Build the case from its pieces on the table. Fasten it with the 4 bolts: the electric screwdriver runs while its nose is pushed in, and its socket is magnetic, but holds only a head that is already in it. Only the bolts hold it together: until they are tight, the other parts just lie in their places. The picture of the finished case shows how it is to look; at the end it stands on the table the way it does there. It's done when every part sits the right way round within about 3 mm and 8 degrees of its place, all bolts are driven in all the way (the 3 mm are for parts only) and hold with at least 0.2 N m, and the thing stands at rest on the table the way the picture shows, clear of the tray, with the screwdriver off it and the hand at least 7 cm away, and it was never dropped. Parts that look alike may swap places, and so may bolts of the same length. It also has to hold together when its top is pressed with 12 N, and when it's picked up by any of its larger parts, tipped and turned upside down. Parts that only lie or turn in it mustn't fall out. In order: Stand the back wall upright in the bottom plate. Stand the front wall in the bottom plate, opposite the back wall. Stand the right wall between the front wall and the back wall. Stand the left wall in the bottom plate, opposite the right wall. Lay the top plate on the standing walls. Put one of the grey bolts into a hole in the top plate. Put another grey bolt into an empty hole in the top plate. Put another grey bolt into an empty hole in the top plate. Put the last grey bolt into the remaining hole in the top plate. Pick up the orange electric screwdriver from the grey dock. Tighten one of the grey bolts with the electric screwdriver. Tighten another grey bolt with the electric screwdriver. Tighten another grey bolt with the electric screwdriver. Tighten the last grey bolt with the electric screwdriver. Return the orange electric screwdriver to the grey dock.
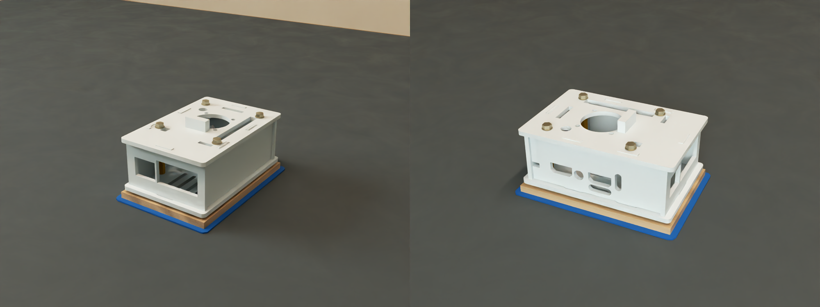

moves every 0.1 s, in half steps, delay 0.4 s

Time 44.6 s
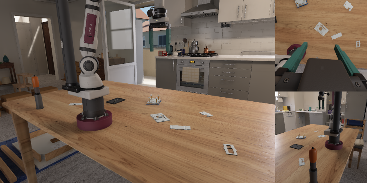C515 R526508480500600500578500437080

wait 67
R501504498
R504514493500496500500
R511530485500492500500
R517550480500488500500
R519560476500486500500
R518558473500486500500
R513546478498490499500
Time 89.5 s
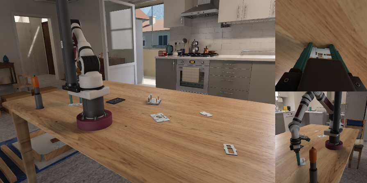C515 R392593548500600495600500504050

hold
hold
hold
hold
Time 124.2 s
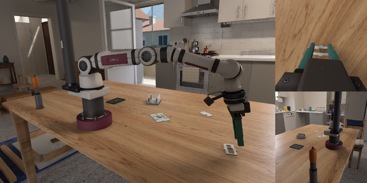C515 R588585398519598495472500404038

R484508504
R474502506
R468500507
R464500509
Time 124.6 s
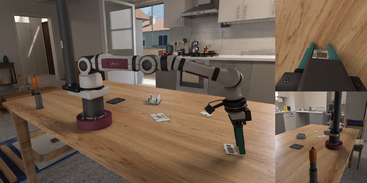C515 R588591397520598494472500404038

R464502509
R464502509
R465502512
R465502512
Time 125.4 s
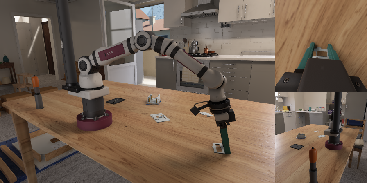C515 R577592400521597494472500404038

R473500507
R482498503
R492490502
R502482501
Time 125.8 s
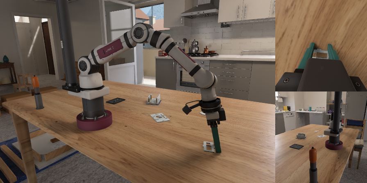C515 R570592402521598494472500404038

R505480499
hold
hold
hold
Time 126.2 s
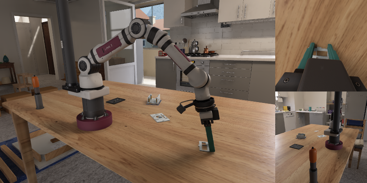C515 R566592403520598494472500404038

hold
hold
hold
hold
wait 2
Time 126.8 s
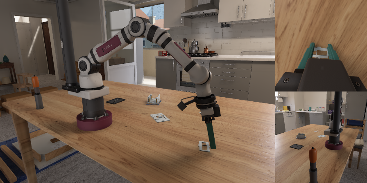C515 R567589403520598494472500404038

hold
R500494500
R500486500
R500480500501500503509
R499480502502500508500
R498482503504500516528
R494486503506500522500
R493488500508500523519
R495492501507500520500
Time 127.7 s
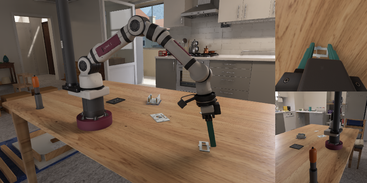C515 R567587403520598494472500404038

R497494501504500514500
hold
hold
hold
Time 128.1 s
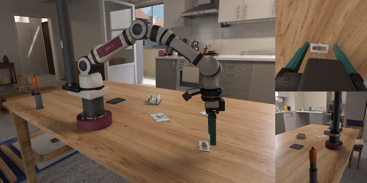C515 R565583404506600498472500404077

hold
hold
hold
hold
hold
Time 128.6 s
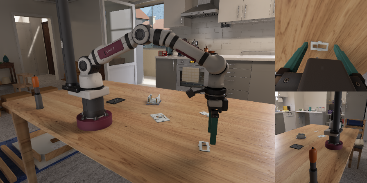C515 R565583404500600500472500404076

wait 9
R500504500500500500485
R504510500501500503500
R506518501501500505464
R509524501501500505500
R509526501501500505463
R506528501
R503530502501500503500
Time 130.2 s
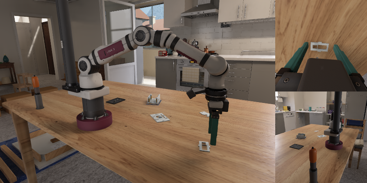C515 R566584404499600500472500404067

R502526501
R499520502
R496512502
R495504501500500500495
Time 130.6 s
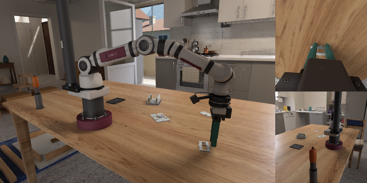C515 R567590404495600501472500404023

R492502502
R490502501500500500491
R492502502
R492502502499500502496
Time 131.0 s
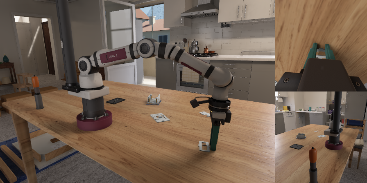C515 R567593404495600501472500404023

R491502504
R491502504
R492502502502500501500
R495502501502500501497
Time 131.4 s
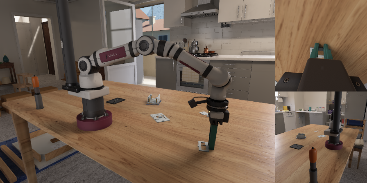C515 R565593405495600501472500404012

hold
hold
hold
hold
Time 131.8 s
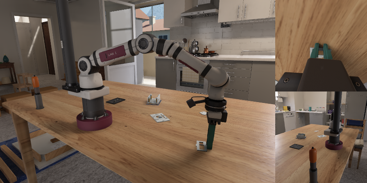C515 R564593405495600501472500404013

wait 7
R498496499
R498484499
R497472501500502500500
R497466505
R496466514500504500500
R496472528497508501500
R492478546497514501500
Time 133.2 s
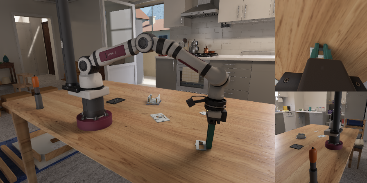C515 R563592405495600501472500404013

R486480568497520501500
R480482586495526501500
R475482594495530501500
R475482592496532500500
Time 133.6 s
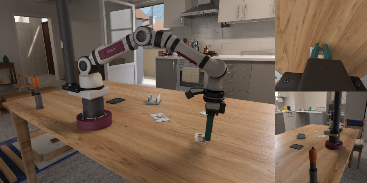C515 R563585408495600501469499405013

R477484584497530501500
R483490569497524501500
R488496549499516502500
R489496540500514500500
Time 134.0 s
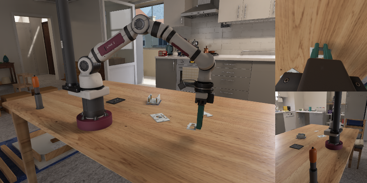C515 R559581424495600497452495412013

R485496542500516500500
R479492557497520501500
R471490573496526500500
R472488576496526500500
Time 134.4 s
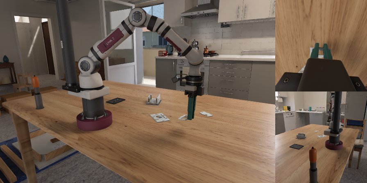C515 R556579438495600495438493422013

R476492562497524501500
R482496547498518499500
R488496537498514499500
R485496542498516499500
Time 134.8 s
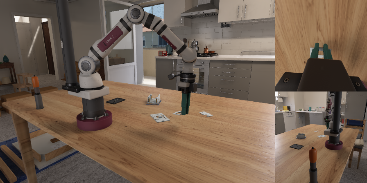C515 R552577450495600494427492432013

R476496558498522499500
R470496568497526498500
R468500567496528500500
R475500555497524498500
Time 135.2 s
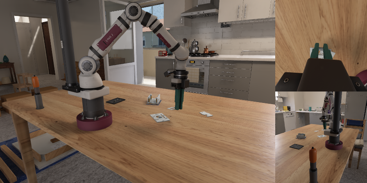C515 R548576461495600492418491443013

R482498538498516499500
R484498535498514499500
R480500546498518499500
R473500558497524498500
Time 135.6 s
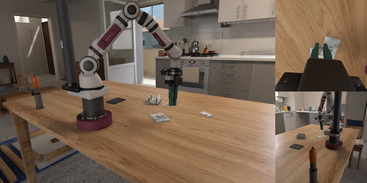C515 R542575473494599489409490459013

R466500566495530497500
R469500558498528496500
R478502543499520497500
R483502534498516499500
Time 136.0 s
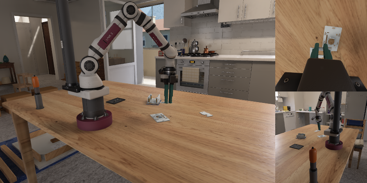C515 R538575482494599488405491471013

R482502536498516499500
R474504549497522498500
R464508569496532495500
R459510578494536494500
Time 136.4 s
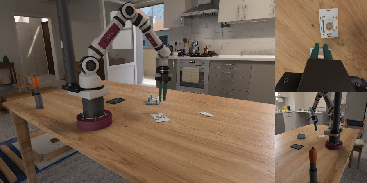C515 R532575494495599486401493489013

R458510577494536494500
R464508562496530495500
R475506543498520496500
R485502526501510498500
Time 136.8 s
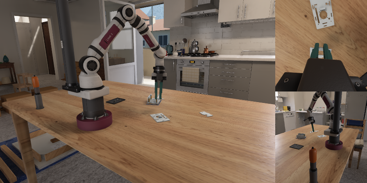C515 R527576504494598483400495506013

R494500510500504500500
hold
R500500500502500501500
hold
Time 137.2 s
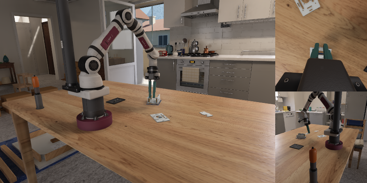C515 R519578517494598480404500527013

hold
hold
hold
hold
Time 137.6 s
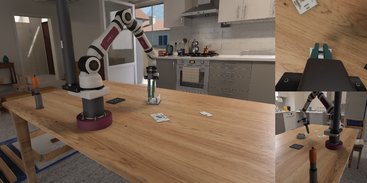C515 R518578518494598480404500529013

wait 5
R500502500
R502506501
R502514501
R500526500
R499534502
R500530504
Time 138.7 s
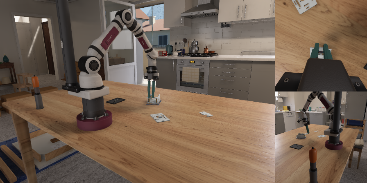C515 R518578518494598481404500529013

R500524507
R503516511
R503510511
R504506509
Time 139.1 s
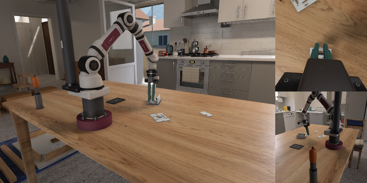C515 R518584519493598480404499529013

R502502508504500498500
R503496506509500496500
R504488509515500495500
R505484512520500493500
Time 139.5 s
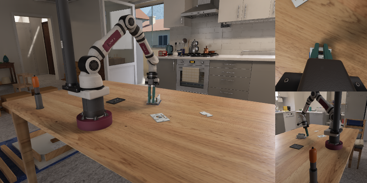C515 R519587521494598480404500529013

R505484515523500492500
R507486516523500492500
R508488518523500492500
R507490520523500492500
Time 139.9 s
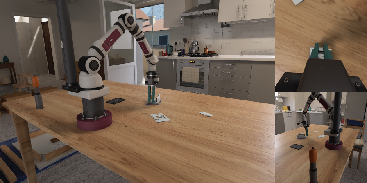C515 R519586521496599487404500529013

R505494519522500494500
R503498518519500495500
R503500515516500496500
R503502511513500498500
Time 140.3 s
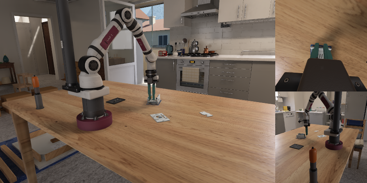C515 R520582524501600502404500529013

R503500506510500499500
R500492500
R499482495501500498492
R499464495
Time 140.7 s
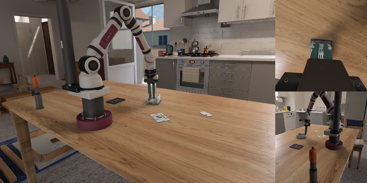C515 R521582528505599515404500529013

R499452497
R500452500
R500460504497500501500
R504474514495500501500
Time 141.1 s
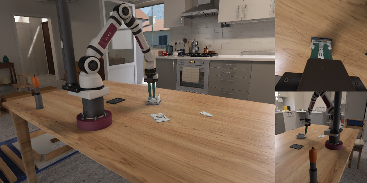C515 R521579527506598518404500529012

R509486524489500503500
R516494544484500504500
R518498564476500505500
R521500579472500505500
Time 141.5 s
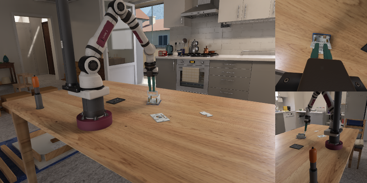C515 R521569528506598517404501529012

R523502585470500504500
R521502572475500504500
R516502556482500503500
R509510536488498500500
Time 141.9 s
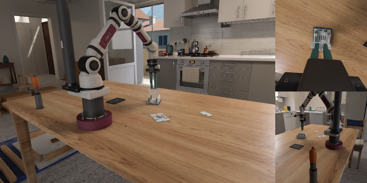C515 R524568538502600502404501529012

R504520521492498498500
R501534510
R500542504499500495500
R500540500
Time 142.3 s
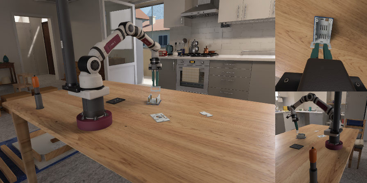C515 R528568552499599484404503529012

R501530498
R500520496
R499514495500502500500
R498510496500504500500
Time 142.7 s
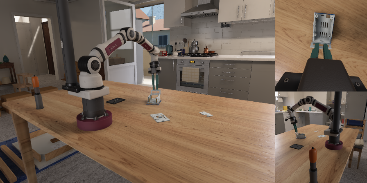C515 R528575554501598481404507528012

R499510497
R498508499
R498506499
hold
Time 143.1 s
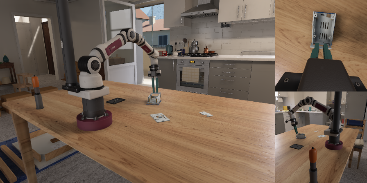C515 R528580553502598481405507529012

hold
hold
hold
hold
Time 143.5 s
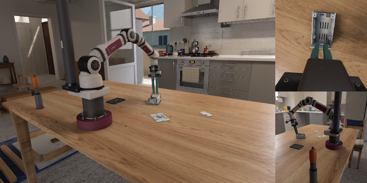C515 R528581553502598481405507530012

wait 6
R498504499499502502500
R499504497502504501500
R498502496504506500500
R497502498505508499500
R497502501506508497500
R496502500506506497500
R496500500505504499500
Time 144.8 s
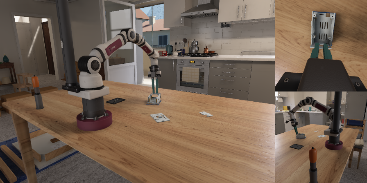C515 R528581553501598482405507531012

R496502500504502500500
R493502500504500500500
R491502499504496500500
R489504498506494501500
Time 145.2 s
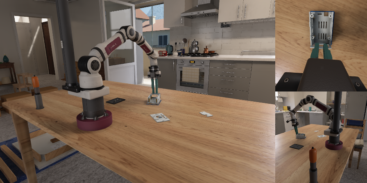C515 R527581552503599487407508536012

R493504496509494505500
R498506496509494508500
R500506496508494509500
R503508495507494508500
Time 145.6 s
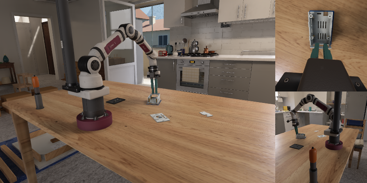C515 R527581552505599490407508535012

R503506495
R502506497501496503500
R501504498
R501502498
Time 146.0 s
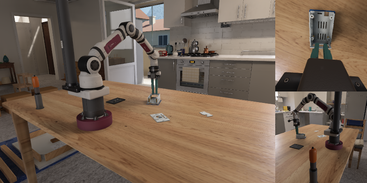C515 R527581552501600497405502532012

hold
hold
hold
hold
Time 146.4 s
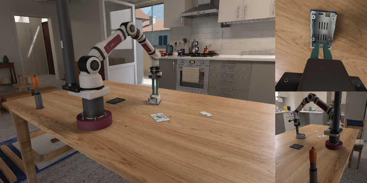C515 R528582551499600499405500530012

R500502500498500499514
R500502500500500500508
R502500501
hold
R500498500
R498494499
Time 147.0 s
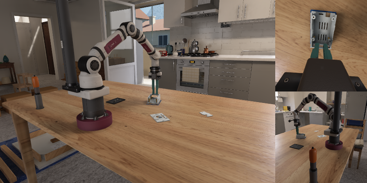C515 R527582551499600498405500530018

R500488500
R499480502
R499470502
R497476501
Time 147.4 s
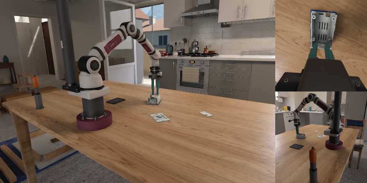C515 R528581551499600499405499530020

R500488500
R500498500
hold
hold
